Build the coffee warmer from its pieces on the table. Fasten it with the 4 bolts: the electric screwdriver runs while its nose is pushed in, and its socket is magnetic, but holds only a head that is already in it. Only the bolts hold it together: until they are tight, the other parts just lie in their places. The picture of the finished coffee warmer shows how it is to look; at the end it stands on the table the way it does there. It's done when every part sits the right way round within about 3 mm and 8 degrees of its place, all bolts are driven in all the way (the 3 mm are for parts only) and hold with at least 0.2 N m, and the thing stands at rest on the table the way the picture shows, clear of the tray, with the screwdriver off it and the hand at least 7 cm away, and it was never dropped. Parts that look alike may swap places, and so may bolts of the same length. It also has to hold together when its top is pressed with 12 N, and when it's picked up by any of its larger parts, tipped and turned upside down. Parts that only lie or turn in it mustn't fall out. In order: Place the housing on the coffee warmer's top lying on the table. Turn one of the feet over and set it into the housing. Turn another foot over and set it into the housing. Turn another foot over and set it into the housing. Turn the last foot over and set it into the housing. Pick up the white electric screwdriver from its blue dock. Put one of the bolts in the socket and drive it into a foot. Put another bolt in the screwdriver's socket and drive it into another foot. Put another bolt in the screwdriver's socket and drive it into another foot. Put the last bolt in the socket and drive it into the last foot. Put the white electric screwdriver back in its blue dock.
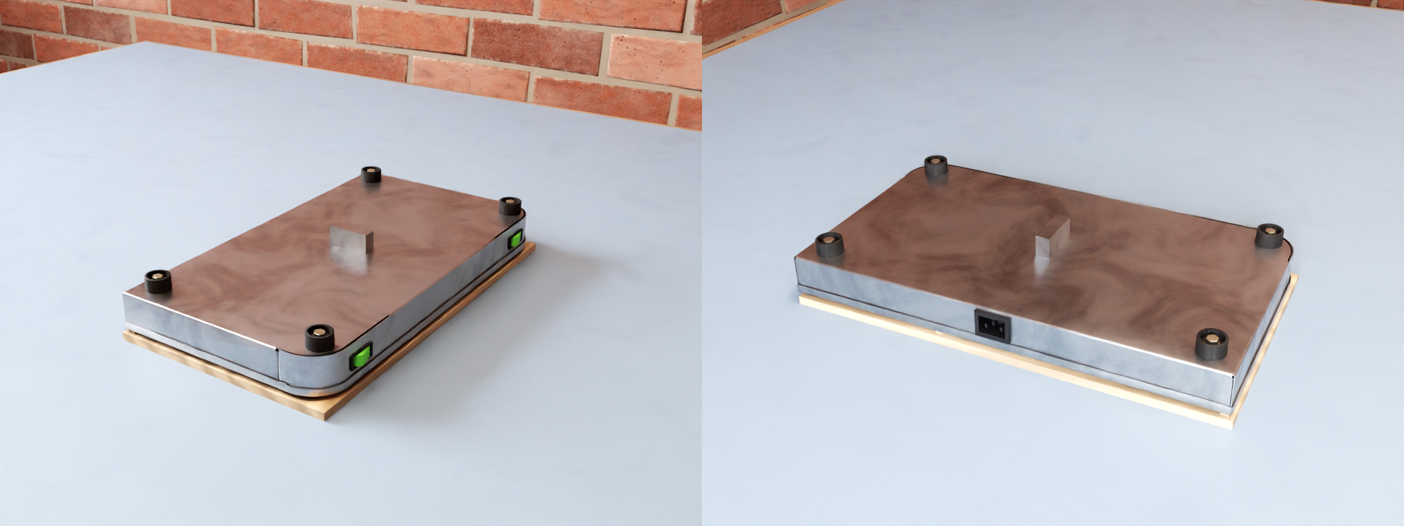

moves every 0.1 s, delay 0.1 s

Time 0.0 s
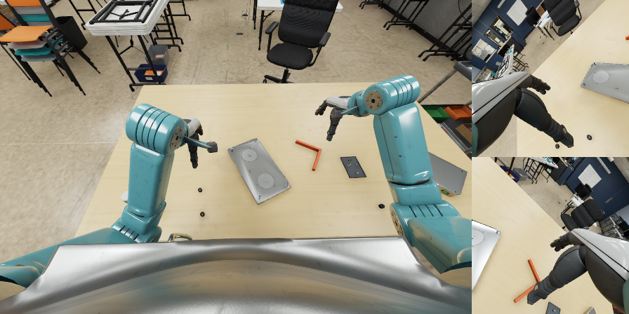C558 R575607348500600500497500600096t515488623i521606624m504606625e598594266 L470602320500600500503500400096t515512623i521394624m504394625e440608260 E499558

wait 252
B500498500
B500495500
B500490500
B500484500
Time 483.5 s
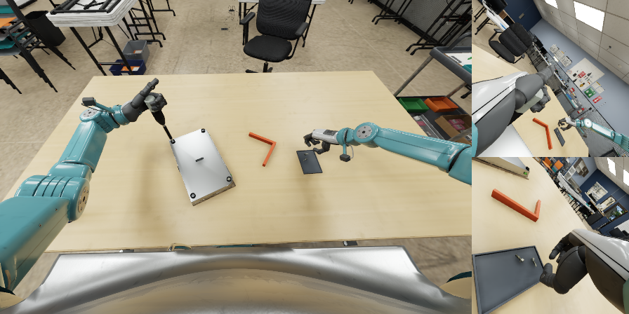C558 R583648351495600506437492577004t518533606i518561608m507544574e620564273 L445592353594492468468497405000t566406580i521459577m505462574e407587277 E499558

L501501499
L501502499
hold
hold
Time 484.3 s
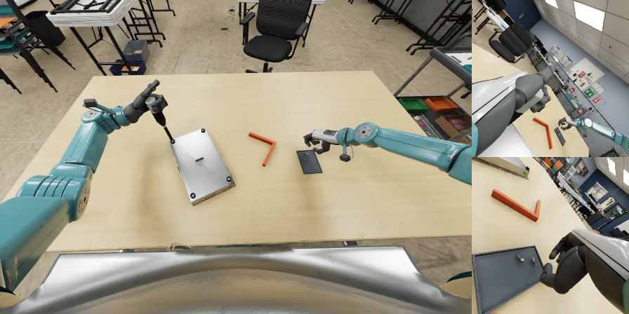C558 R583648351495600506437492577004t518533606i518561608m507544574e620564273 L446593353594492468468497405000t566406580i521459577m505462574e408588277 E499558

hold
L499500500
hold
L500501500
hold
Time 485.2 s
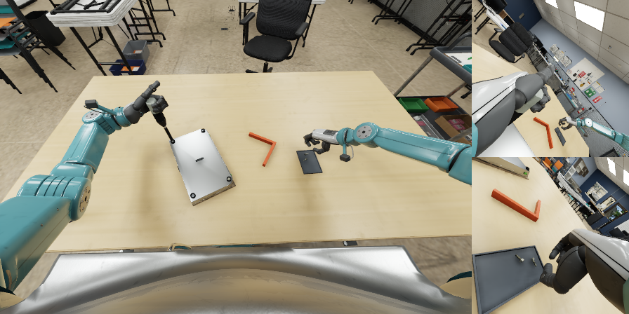C558 R583648351495600506437492577004t518533606i518561608m507544574e620564273 L446594353594492468468497405000t566406580i521459577m505462574e408588277 E499558

L500500500
hold
L500500500
L500501500
hold
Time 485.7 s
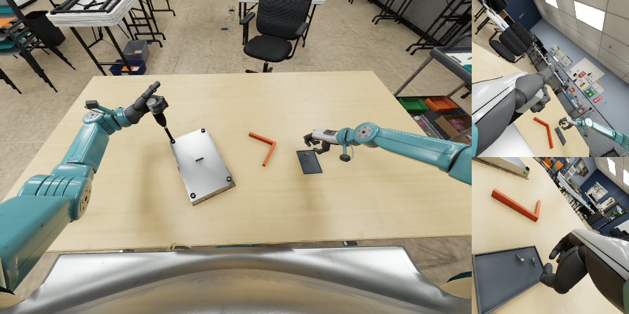C558 R583648351495600506437492577004t518533606i518561608m507544574e620564273 L446594353594492468468497405000t566406580i521459577m505462574e408587277 E499558

L500500500
L500501500
L500502500
hold
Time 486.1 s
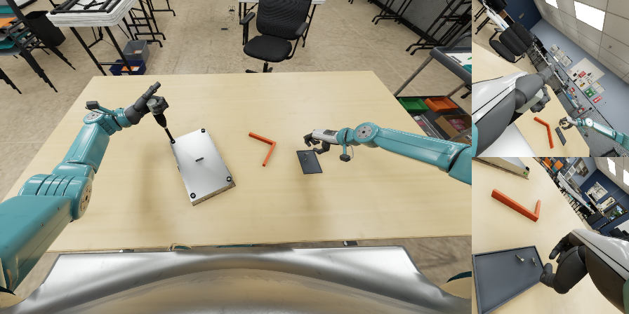C558 R583648351495600506437492577004t518533606i518561608m507544574e620564273 L446595353594492468468498405000t566406580i521459577m505462574e408587278 E499558

L500501499
hold
L500500500
hold
hold
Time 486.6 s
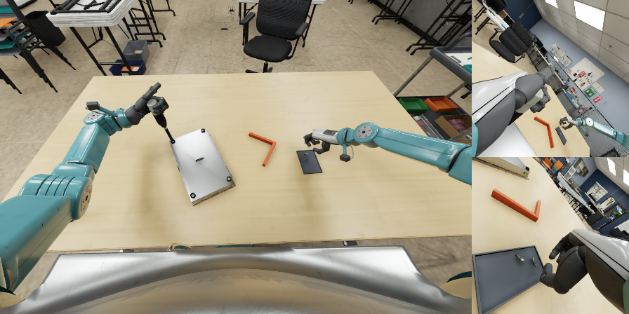C557 R581644355494600506435492576004t518533606i518561608m507544574e620560277 L444592355595492470469498405000t566406580i521459577m505462574e408584278 E499558

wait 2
L500502500
L500503500
L500505500
L500505500
L500505499
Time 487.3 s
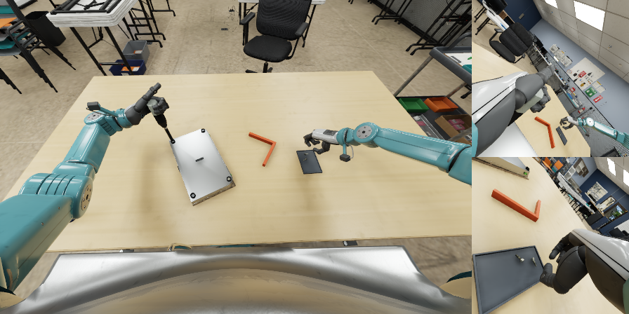C557 R581644355494600506435492576004t518533606i518561608m507544574e620560277 L444593355595493470470498405000t566406580i521459577m505462574e408584279 E499558

hold
L500505499
L500505500
L501505500
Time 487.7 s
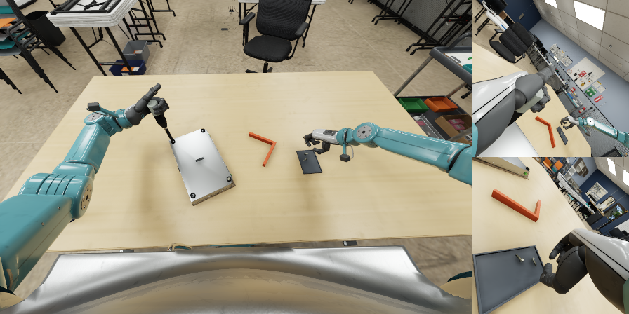C557 R581644355494600506435492576004t518533606i518561608m507544574e620560277 L444593355595493470470498405000t566406580i521459577m505462574e408584279 E499558

L500505500
L500506499
hold
hold
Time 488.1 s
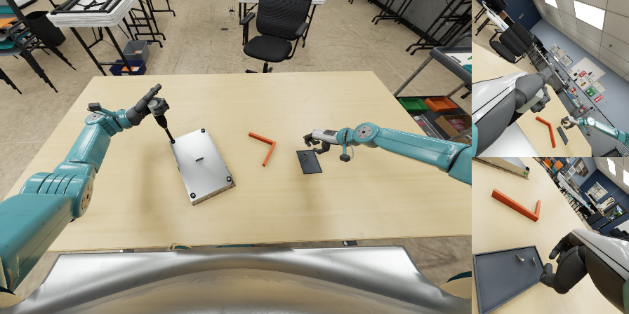C557 R581644355494600506435492576004t518533606i518561608m507544574e620560277 L444594355595493470470498405000t566406580i521459577m505462575e409584279 E499558

L500505500
hold
L500505499
L500506499
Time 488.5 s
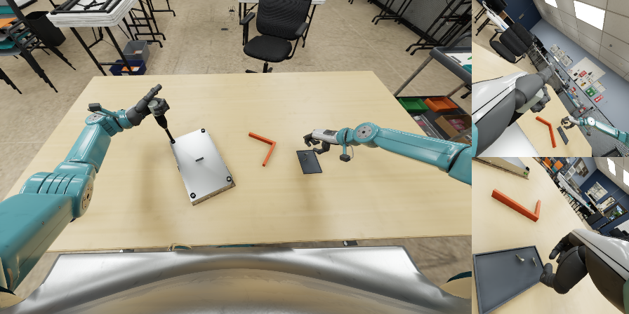C557 R581644355494600506435492576004t518533606i518561608m507544574e619560277 L444594355595494470470498405000t566406580i521459577m505462575e409584279 E499558

hold
hold
hold
hold
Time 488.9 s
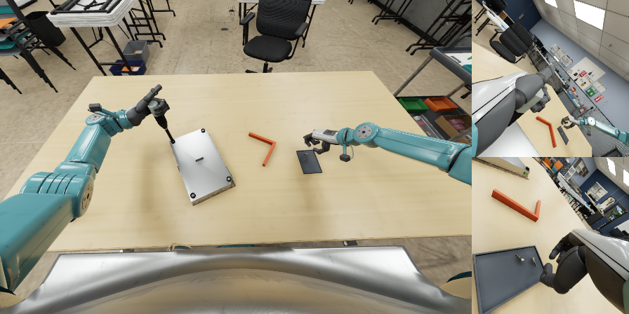C557 R581644355494600506435492576004t518533606i518561608m507544574e619560277 L444594355595494470470498405000t566406580i521459577m505462575e409584280 E499558

L500506499
hold
hold
hold
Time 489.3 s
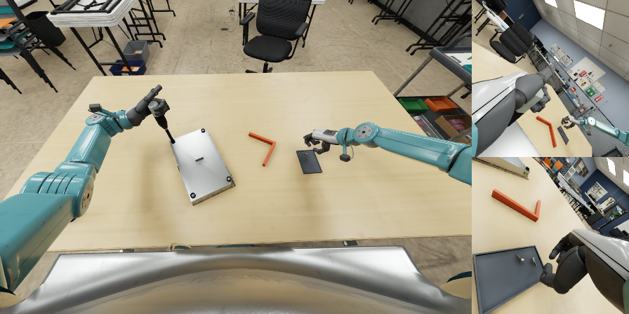C557 R581644355494600506435492576004t518533606i518561608m507544574e619560277 L444594355595494470470498405000t566406580i521459577m505462575e409584280 E499558

hold
hold
L500506500
hold
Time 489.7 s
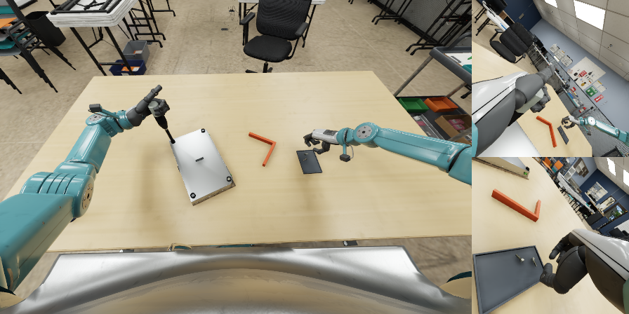C557 R581644355494600506435492576004t518533606i518561608m507544574e620560277 L444594355595494470470498405000t566406580i521459577m505462575e409584280 E499558

hold
hold
hold
L500505499
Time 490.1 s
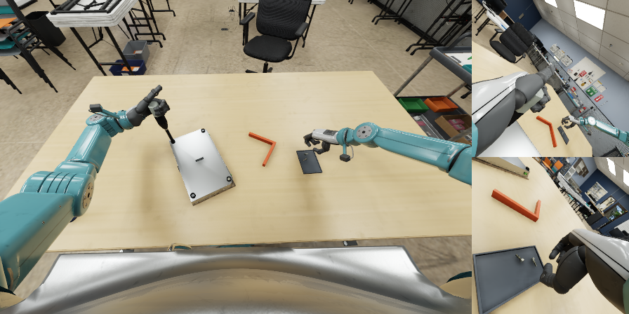C557 R581644355494600506435492576004t518533606i518561608m507544574e620560277 L444595355595494470470498405000t566406580i521459577m505462575e409584280 E499558

hold
L500506499
hold
hold
